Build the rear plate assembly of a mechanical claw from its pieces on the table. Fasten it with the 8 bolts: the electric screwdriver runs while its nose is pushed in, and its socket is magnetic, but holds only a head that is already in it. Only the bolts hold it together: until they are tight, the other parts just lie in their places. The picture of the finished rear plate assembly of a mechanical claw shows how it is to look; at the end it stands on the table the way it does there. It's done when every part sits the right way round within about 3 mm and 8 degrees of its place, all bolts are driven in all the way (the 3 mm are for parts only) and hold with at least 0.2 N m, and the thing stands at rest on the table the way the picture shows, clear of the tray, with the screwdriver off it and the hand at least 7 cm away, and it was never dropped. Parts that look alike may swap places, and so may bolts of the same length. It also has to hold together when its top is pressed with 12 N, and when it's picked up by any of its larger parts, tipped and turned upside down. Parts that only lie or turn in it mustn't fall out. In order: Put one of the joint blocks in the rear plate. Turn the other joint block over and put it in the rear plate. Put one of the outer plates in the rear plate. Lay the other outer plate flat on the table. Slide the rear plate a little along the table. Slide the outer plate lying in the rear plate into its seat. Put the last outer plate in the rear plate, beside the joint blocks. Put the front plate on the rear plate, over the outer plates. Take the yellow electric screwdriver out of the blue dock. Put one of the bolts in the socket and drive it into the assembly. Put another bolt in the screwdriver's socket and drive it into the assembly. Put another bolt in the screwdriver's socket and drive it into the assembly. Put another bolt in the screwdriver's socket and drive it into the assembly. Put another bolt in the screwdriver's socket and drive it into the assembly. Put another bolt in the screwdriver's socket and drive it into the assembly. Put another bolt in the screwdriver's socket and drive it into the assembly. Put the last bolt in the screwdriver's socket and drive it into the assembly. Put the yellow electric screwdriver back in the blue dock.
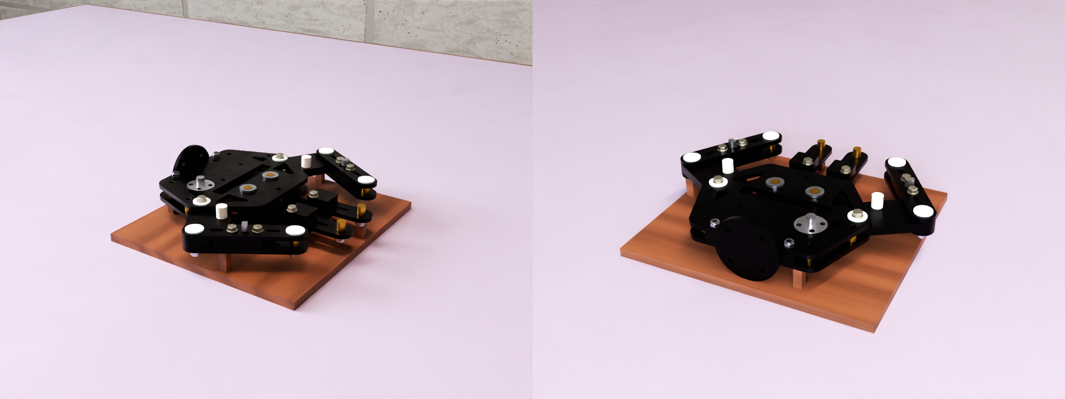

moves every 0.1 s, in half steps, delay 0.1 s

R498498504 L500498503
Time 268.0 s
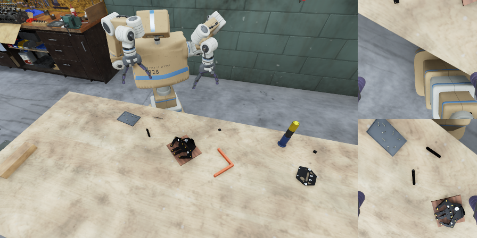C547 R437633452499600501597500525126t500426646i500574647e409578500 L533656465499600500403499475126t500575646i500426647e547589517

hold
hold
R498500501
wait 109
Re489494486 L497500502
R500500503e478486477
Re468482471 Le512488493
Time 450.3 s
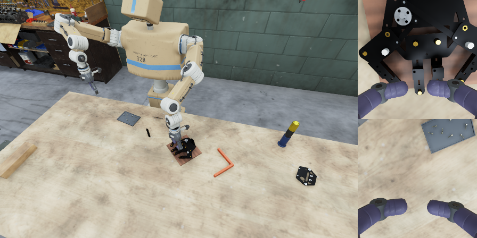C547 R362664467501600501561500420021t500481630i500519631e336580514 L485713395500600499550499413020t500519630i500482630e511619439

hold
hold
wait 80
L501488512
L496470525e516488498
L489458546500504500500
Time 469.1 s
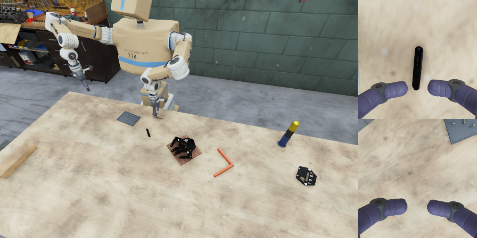C547 R346664475501600501561500420021t500481630i500519631e320579521 L451716464500600500479500402021t500520630i500482630e493618447

L497540502498518501500
L500518503498508501500
hold
hold
hold
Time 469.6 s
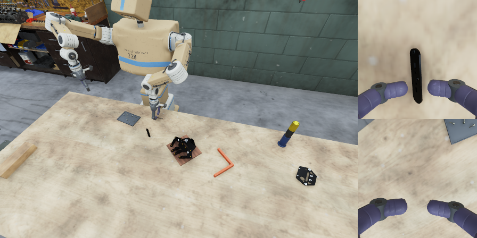C547 R346664475501600501561500420021t500481630i500519631e320579521 L450722465499600499471499404021t500520630i500482630e492623448

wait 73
L500498503
L494498505
L488500507501498502500i500499500
L484502509
L488504507500498500500
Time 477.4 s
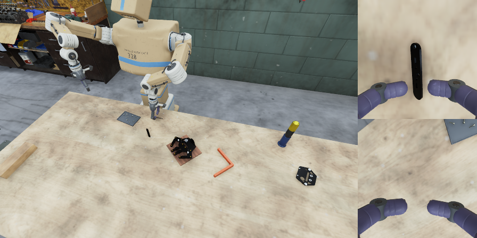C547 R346664475501600501561500420021t500481630i500519631e320579521 L447722466499600500472499404022t500520630i500481630e490623448

L494512505
L500518503
L501516502
L501512502
L501506502
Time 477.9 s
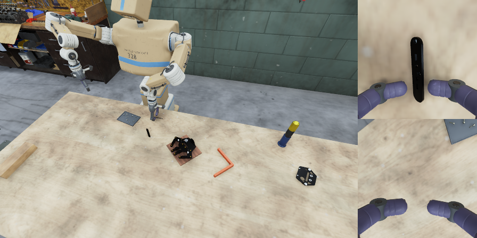C547 R346664475501600501561500420021t500481630i500519631e320579521 L446726466499600500473499404022t500520630i500481630e488626449

hold
hold
Lt500497500i500503500
Lt500498499i500503499
Lt500496499i500506498
Lt500495498i500507497
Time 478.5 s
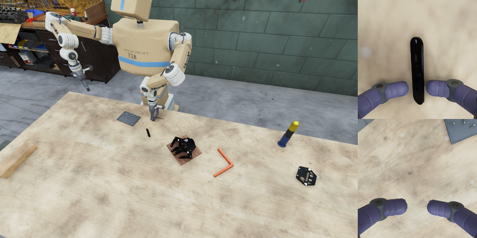C547 R346664475501600501561500420021t500481630i500519631e320579521 L446727466499600499473499404016t500517629i500484630e488627449

Lt500496499i500505498
Lt500497499i500504498
Lt500498500i500503500
Lt500497500i500503500
Lt500497500i500504500
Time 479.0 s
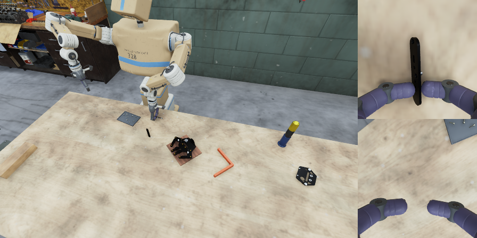C547 R346664475501600501561500420021t500481630i500519631e320579521 L446727466499600499473499404005t500512628i500490627e488627449

Lt500496499i500504499
Li500505499
L503498500t500497499
Lt500497500i500504499
L501496502
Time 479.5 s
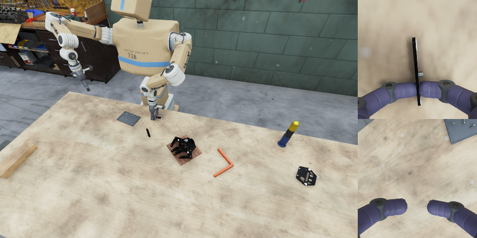C547 R346664475501600501561500420021t500481630i500519631e320579521 L446727466499600499473499404000t500509628i500493628e488627449

L501496502t500497499i500505498
Lt500497499
Lt500496498i500506497
hold
hold
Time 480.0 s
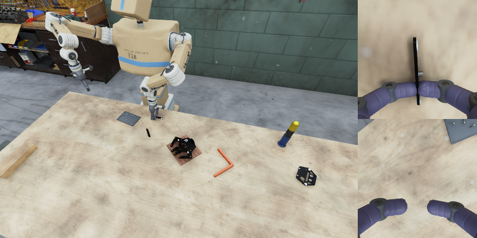C547 R346664475501600501561500420021t500481630i500519631e320579521 L446727466499600499473499404000t500508629i500493629e488627449

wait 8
Lt500497499
hold
hold
L504498502496500501500t500496498
L502498503485500504500
L502498503478500507500
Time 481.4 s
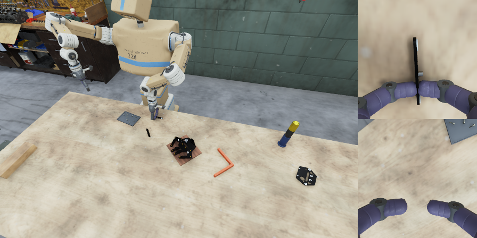C547 R346664475501600501561500420021t500481630i500519631e320579521 L446727466499600497473497404000t500508629i500493629e488627449

L502500503473500508500
L504500505475500506500t500498499i500504498e475504506
L503498508t500499500i500501500
L506496511t500502500i500498500
L507496512t500504500i500496500
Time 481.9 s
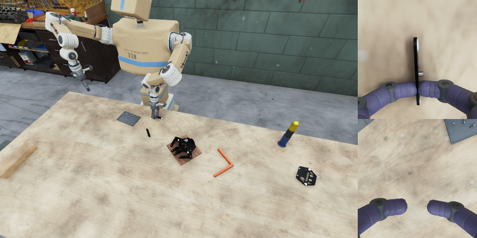C547 R346664475501600501561500420021t500481630i500519631e320579521 L447726467494598480473479406000t500508629i500492629e484628450

L504496512t500501500i500499500
L503496510t500502500i500498500
L503494510t500508501i500492501
L504494509
L505494506i500493501
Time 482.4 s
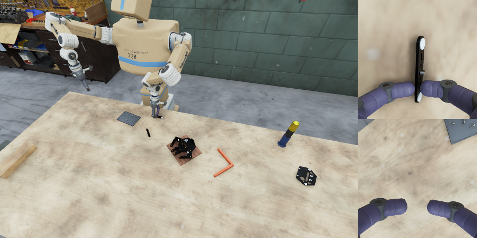C547 R346664475501600501561500420021t500481630i500519631e320579521 L447726469494598480473479406013t500515630i500486630e483628451

L502492503t500503500
L501488502504500499500
L501482502515500496500
L506478495522500493500t500499500
L518480487527500492500t500499500
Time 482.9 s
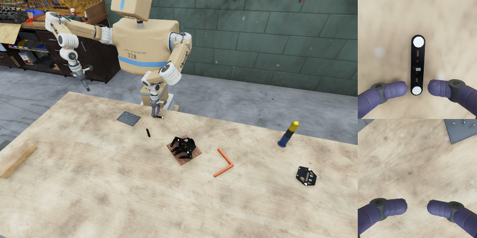C547 R346664475501600501561500420021t500481630i500519631e320579521 L448723470496599486473486405022t500520630i500481630e486624449

L524486485524500495500
L517492490513500498500
hold
hold
hold
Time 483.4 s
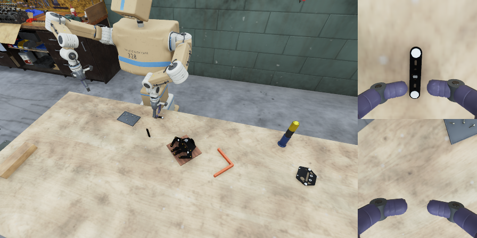C547 R346664475501600501561500420021t500481630i500519631e320579521 L451721467499600500473499404021t500519630i500481630e492622448

hold
hold
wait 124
L502506503500504500500
L505520506500512500500
L506528505500514500500
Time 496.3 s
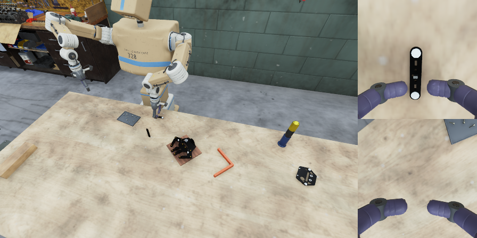C547 R346664475501600501561500420021t500481630i500519631e320579521 L451723468499600500469499405021t500519630i500481630e492624448

L505524504500508500500
L502516503500504500500
hold
hold
hold
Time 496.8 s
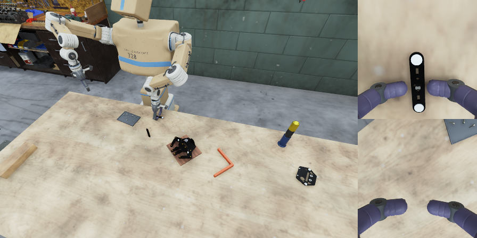C547 R346664475501600501561500420021t500481630i500519631e320579521 L452727468500600500465500406021t500519630i500481630e492627448

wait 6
L502500503
hold
L501498502
hold
hold
hold
hold
hold
Le507510500
hold
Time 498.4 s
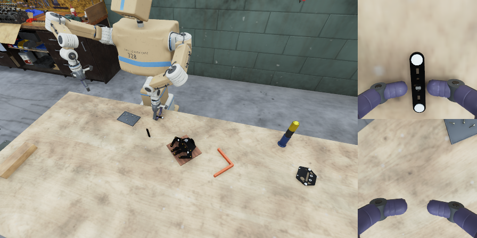C547 R346664475501600501561500420021t500481630i500519631e320579521 L452727468500600500465500406021t500519630i500481630e492628448

hold
hold
hold
L501500502
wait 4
Lt500501501i500500501
hold
Le510514503
hold
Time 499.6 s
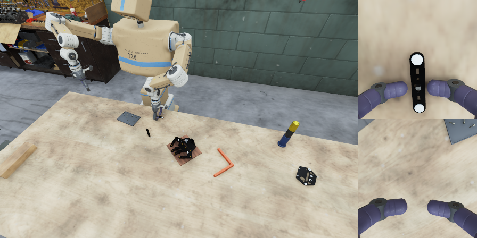C547 R346664475501600501561500420021t500481630i500519631e320579521 L452727468500600500465500406021t500519630i500481631e493629449

hold
hold
Lt500498500i500503500
Lt500498499i500504498
Lt500496498i500507497
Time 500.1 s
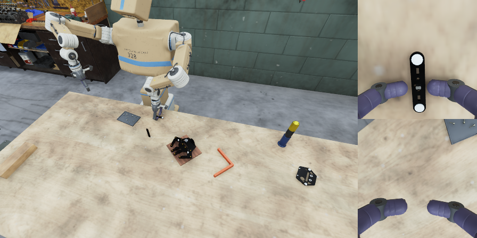C547 R346664475501600501561500420021t500481630i500519631e320579521 L452727468500600500465500406019t500518630i500482631e494630449

Lt500495498i500507497
Lt500497499i500503499
Lt500497499i500503499
Li500504499
L501500502t500497499
Li500505498
Li500504499
hold
Lt500497499i500505498
Lt500496499i500506498
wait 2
Li500506497
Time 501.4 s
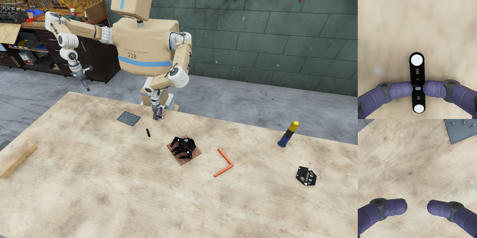C547 R346664475501600501561500420021t500481630i500519631e320579521 L452728468500600500465500406010t500514629i500487629e494630449

hold
L502498503
hold
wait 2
Le523546508
hold
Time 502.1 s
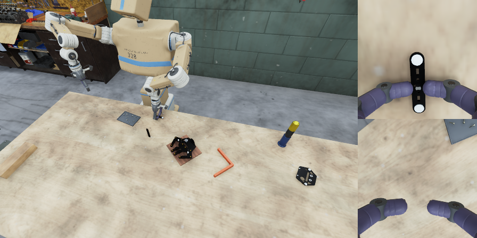C547 R346664475501600501561500420021t500481630i500519631e320579521 L452727468500600500465499406010t500514629i500487629e495633449

L504500499i500507497
L503500500
hold
L503496500
L503490500e499484496
